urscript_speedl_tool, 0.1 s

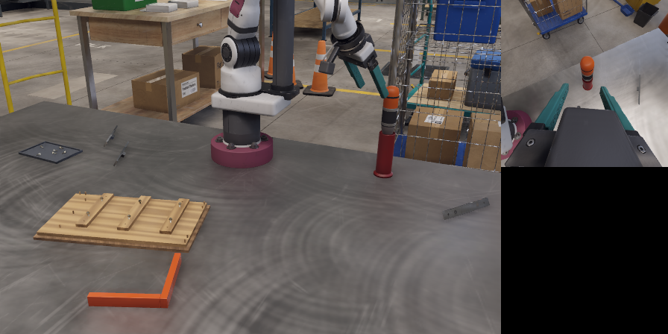R 273 321 1146, 46 79 42, 57 10 -81, 62. Camera 1318, 0 41 91, 100 1 0

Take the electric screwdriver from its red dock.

speedl(in_tool([0.015, 0.039, 0.129, 0.23, -0.04, -0.66]), a=5)
rq_move(57)
